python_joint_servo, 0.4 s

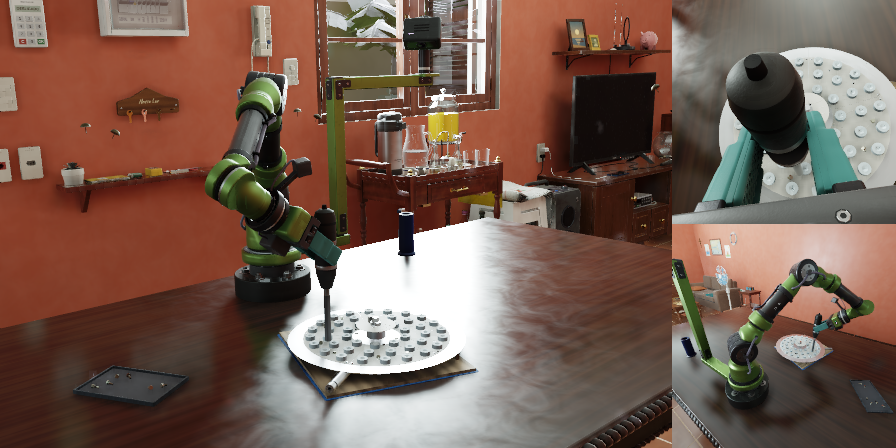R joints 29 39 -14 80 -5 131 -10, 380 -138 945, -6 78 -62, 100 7 0, 37. Camera 1256 -786 1228, -77 60 -21, 62 79 -3
arm.servo_j([0.502, 0.679, -0.251, 1.399, -0.090, 2.281, -0.179])
arm.gripper.move(0.037)

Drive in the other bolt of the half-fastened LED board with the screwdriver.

arm.servo_j([0.499, 0.669, -0.257, 1.395, -0.089, 2.288, -0.165])
arm.gripper.move(0.000)
